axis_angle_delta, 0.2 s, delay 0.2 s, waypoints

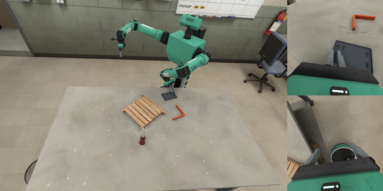R 558 -442 252, -1 0 -100, -69 -73 0, 106. L 368 183 31, 8 81 -59, 97 -21 -15, 11. Base. Camera 1427 716 1127, -51 -46 -73, -72 69 8

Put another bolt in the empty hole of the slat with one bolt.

right position: 0.0 0.0 0.0; rotation: -0.93 -0.32 -0.15 0.4
left position: 0.2 0.0 0.0; rotation: 0.11 -0.96 0.27 8.8
base: 0.0 0.0 0.0
